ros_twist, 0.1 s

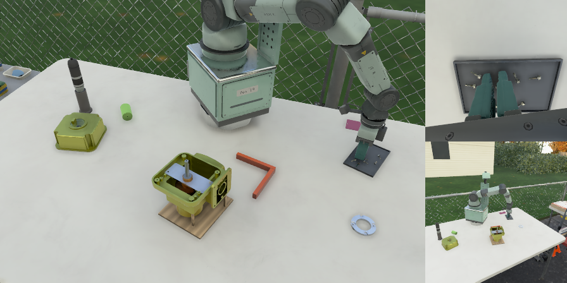R -275 397 21, 0 0 -100, -82 -57 0, 10. Camera 514 995 810, -32 -69 -65, -91 42 0

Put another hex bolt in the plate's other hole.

twist: {linear: {x: -0.001, y: 0.005, z: -0.013}, angular: {x: 0.00, y: 0.00, z: 0.03}}
gripper: {position: 0.010}
